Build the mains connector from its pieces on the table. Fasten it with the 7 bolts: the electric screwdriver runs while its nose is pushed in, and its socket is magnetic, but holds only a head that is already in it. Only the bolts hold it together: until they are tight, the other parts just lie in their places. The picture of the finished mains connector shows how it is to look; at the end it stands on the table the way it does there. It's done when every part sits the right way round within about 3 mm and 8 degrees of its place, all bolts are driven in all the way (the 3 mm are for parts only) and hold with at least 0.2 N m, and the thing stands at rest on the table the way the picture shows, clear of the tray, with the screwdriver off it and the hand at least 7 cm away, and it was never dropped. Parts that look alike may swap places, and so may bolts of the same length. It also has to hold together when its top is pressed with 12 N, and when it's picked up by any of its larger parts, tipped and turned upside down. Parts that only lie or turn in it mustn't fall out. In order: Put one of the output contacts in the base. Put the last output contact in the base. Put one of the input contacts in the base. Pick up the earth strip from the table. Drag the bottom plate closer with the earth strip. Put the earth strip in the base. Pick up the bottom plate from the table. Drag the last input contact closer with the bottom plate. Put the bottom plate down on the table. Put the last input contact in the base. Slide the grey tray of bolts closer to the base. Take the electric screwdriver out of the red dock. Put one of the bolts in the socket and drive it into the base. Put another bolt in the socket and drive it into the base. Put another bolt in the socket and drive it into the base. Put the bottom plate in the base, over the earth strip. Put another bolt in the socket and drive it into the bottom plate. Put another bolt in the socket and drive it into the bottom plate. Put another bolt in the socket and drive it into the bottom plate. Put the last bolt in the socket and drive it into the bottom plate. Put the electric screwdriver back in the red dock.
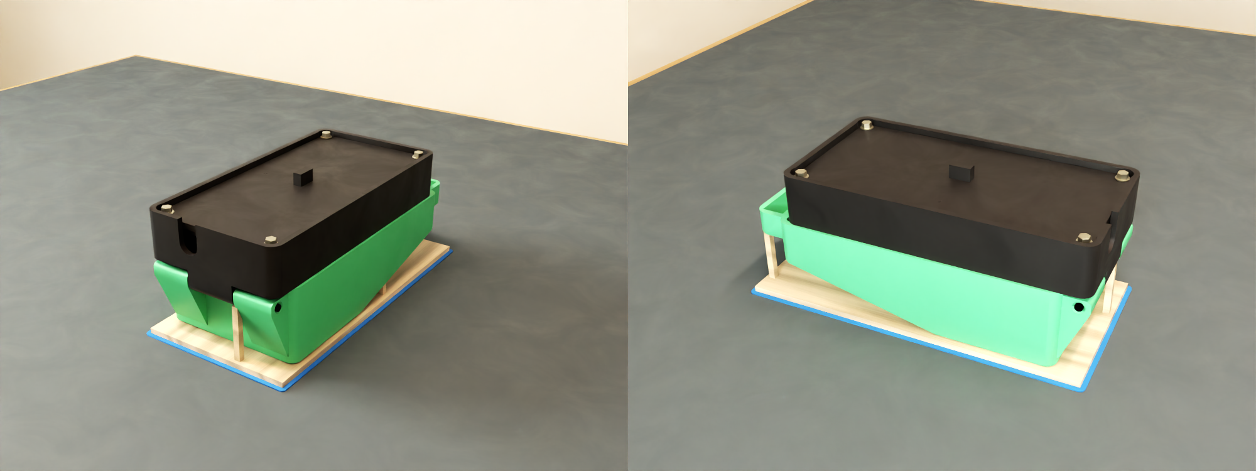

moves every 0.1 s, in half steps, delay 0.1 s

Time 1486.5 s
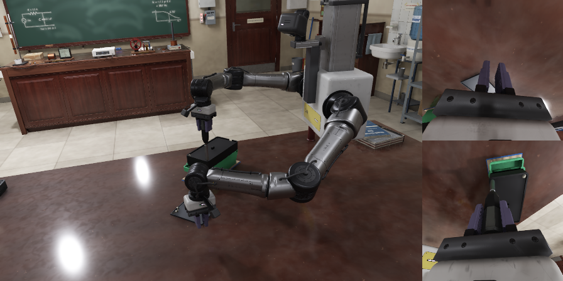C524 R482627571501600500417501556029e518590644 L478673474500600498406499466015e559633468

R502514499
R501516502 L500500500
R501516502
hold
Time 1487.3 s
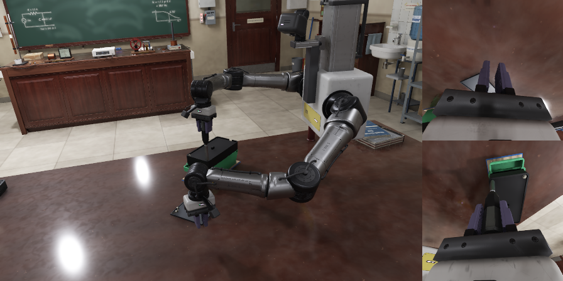C524 R482628571501600500417501556029e518591644 L477673474500600498406499466015e559633468

R503516501
hold
hold
hold
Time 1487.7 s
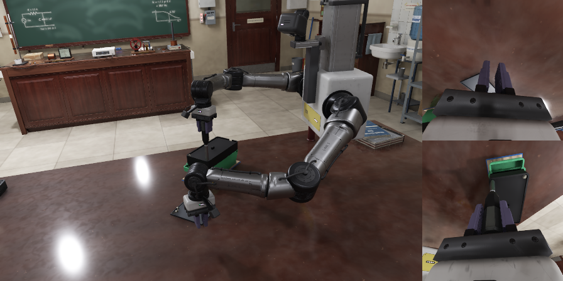C524 R482628571501600500417501556029e518591644 L477673474500600498406499466015e559633468

hold
hold
hold
R500514500
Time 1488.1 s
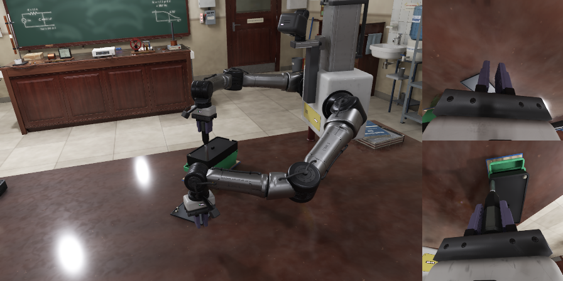C524 R482628571500600500417501556029e518591644 L477673474500600498406499466015e559633468

R500514500
hold
hold
R502514499
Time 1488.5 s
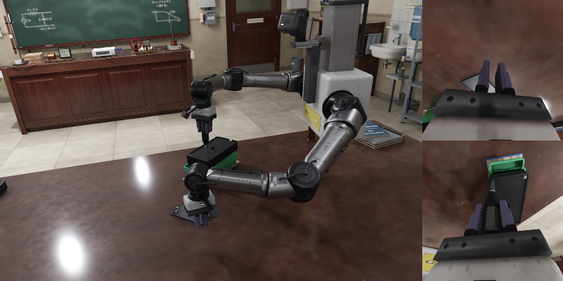C524 R482628571501600500417501556029e518591644 L477673474500600498406499466015e559633468

hold
R500514500
R501514502
hold
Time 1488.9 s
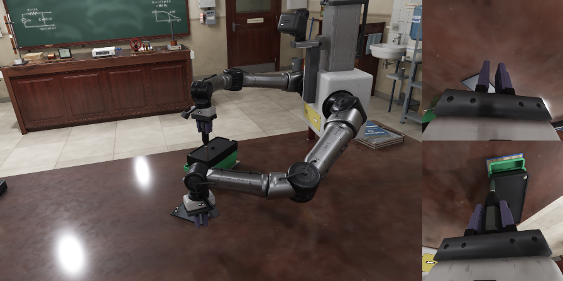C524 R482629571501600500417501556029e518591644 L477673474500600498406499466015e559633468

R502514499
R502514499
hold
hold
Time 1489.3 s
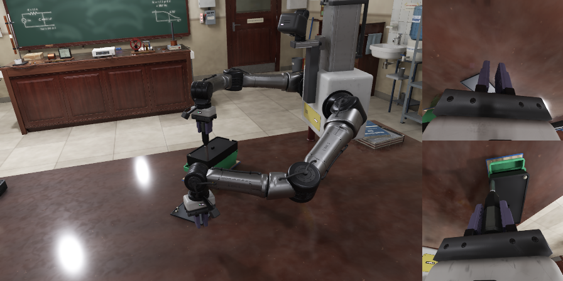C524 R482629571501600500417501556029e518591644 L477673474500600498406499466015e559633468

hold
hold
hold
R500512500
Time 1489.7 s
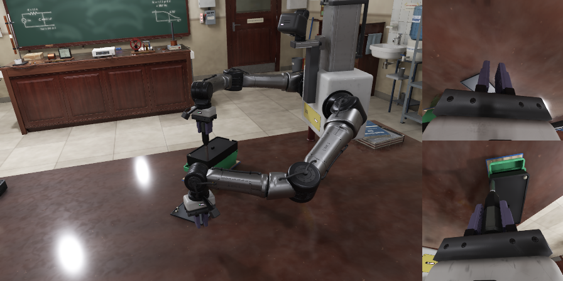C524 R482629571501600500417501556029e518591644 L477673474500600498406499466015e559633468

hold
hold
hold
hold
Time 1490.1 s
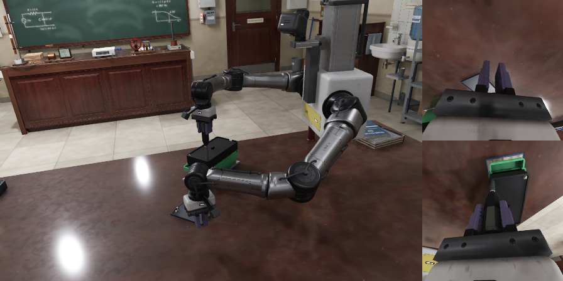C524 R482629571501600500417501556029e518591644 L477673474500600498406499466015e559633468

hold
hold
hold
hold
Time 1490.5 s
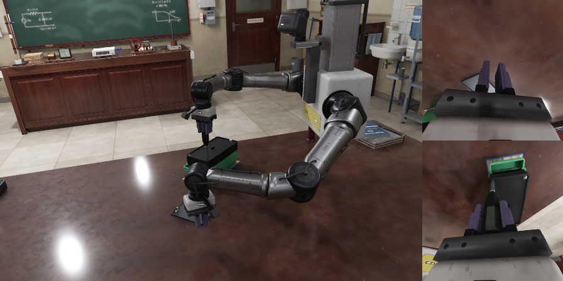C524 R482629571501600500417501556029e518591644 L477673474500600498406499466015e559633468

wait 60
R501508502
R503504501
R500490500
R500474500
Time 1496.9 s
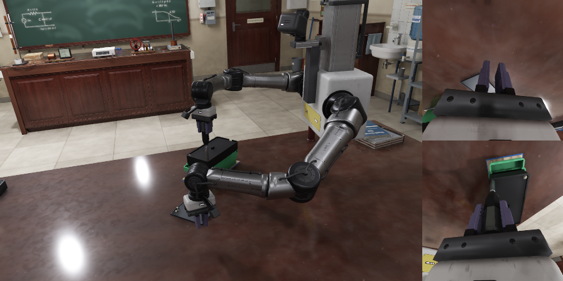C524 R482628571501600500417501556029e518591644 L477673474500600498406499466015e559633468

R500454500e506468494
R500430500
R497434499
R499450498
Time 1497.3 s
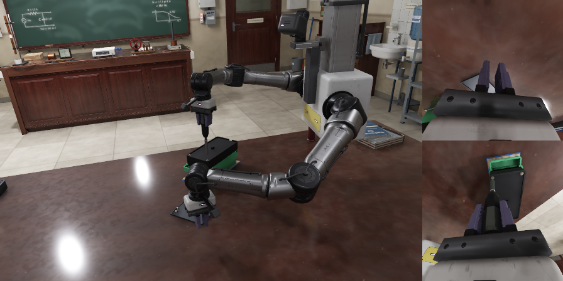C524 R482617571500600500417500556029e519584643 L477673474500600498406499466015e559633468

R502472499
hold
hold
hold
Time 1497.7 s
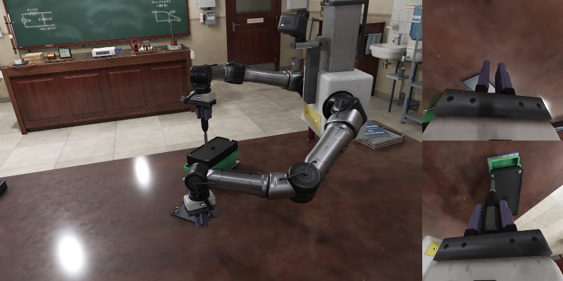C524 R483613571500600500417500556029e520582642 L478673474500600498406499466015e559633468

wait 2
B500500493
B500500478
B500500460
B500500446
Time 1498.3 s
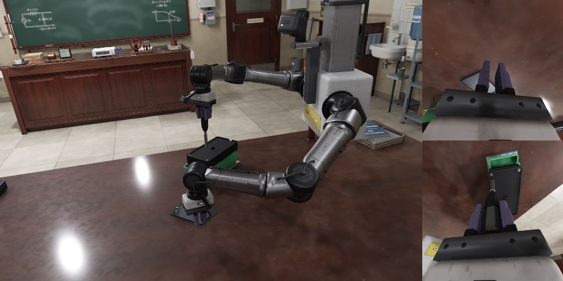C524 R482613574501600500419501558029e521582645 L475673477500600498405499469015e555633469

R497498504 B500500439
B500500441
B500500450
B500500465
